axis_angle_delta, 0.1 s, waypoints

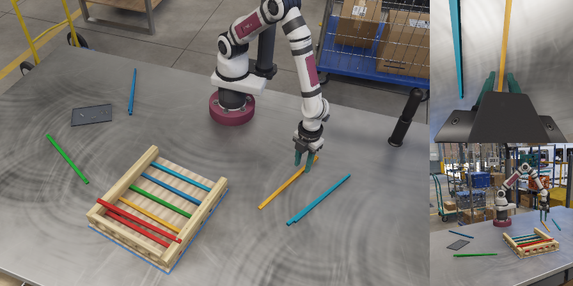R 207 308 798, 0 0 -100, -43 -90 0, 28. Camera 1027 354 1741, -63 -26 -73, -36 93 -2

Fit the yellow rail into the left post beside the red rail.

position: 0.0 0.0 -0.4; rotation: -0.47 0.67 -0.57 0.5
